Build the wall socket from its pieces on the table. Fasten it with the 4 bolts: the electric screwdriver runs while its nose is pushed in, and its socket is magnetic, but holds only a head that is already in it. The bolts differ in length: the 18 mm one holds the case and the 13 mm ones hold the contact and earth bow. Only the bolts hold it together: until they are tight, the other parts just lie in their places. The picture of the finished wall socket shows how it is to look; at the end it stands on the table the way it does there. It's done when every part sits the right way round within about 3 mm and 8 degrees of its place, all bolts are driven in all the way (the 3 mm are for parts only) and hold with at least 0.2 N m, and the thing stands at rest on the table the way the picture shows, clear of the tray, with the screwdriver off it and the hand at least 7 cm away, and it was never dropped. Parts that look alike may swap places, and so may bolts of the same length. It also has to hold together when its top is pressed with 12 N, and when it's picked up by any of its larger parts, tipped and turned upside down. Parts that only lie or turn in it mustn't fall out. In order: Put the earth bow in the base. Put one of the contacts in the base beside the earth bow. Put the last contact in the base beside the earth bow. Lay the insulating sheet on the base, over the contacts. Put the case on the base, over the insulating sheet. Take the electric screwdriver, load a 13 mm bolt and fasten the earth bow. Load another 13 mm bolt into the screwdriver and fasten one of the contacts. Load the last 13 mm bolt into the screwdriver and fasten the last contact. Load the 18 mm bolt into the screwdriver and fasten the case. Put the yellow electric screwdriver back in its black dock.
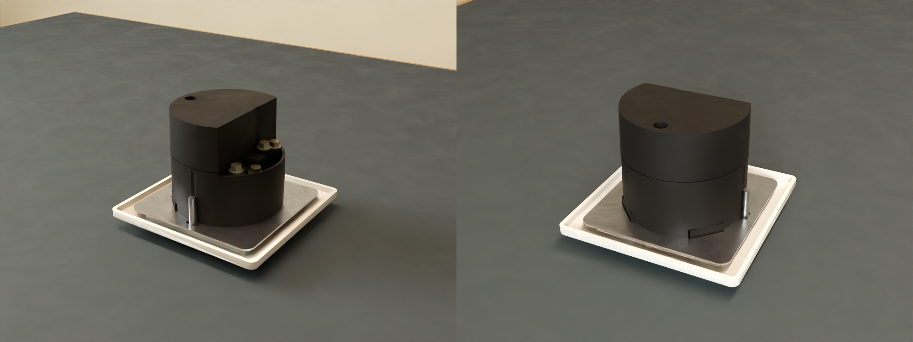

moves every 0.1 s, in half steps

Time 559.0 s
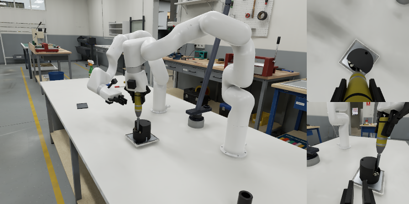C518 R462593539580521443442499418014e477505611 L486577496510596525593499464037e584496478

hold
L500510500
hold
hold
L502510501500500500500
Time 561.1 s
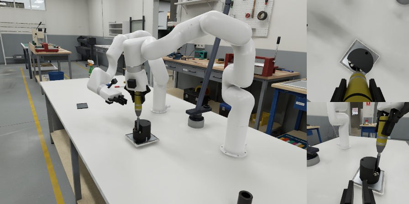C518 R462593539580521443442499418014e477505611 L486576496510596525593500464037e585496478

hold
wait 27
L502498499
L502484499
L502472499
L500472500
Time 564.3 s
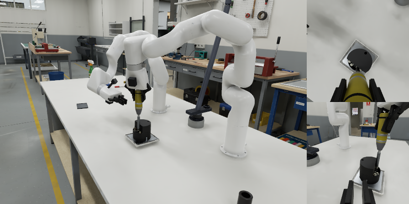C518 R462593539580521443442499418014e477505611 L486573496510596525593500464037e586496478

hold
hold
hold
hold
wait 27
L501492498
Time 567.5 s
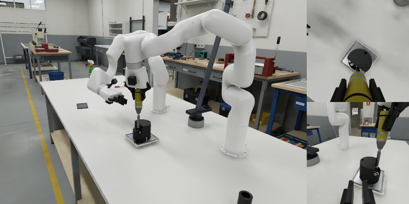C518 R462593539580521443442499418014e477505611 L486573496510596525593499464037e586496478

L500486500
L501472496
L505462489
L514460473500496500500
L526468456500494500500
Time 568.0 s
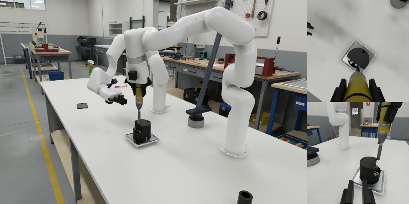C518 R462593539580521443442499418014e477505611 L488566493510596525594500465037e588495478

L540478437500492500500
L550488423500492500500
L559498413500490500500
L564500411500490500500
L569500414498490499500
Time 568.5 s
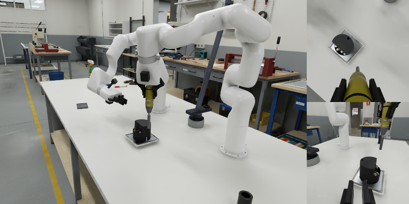C518 R462593539580521443442499418014e477505611 L502564473507596526596500473037e601493479

L567498416498490499500
L566496418501490498500
L568494414501490498500
L565494417500490500500
L566498413498490499500
